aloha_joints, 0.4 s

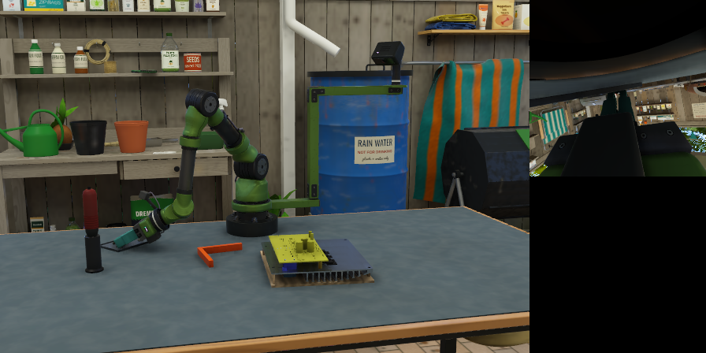R joints 46 42 -11 134 -144 62 -16, 105 -416 21, -24 -85 -48, 96 -27 0, 8. Camera 1863 -316 510, -97 19 -17, 19 98 -1
[0.797, 0.728, -0.184, 2.334, -2.518, 1.078, -0.282, 0.09]

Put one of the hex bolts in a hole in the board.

[0.795, 0.679, -0.186, 2.350, -2.500, 1.044, -0.306, 0.00]
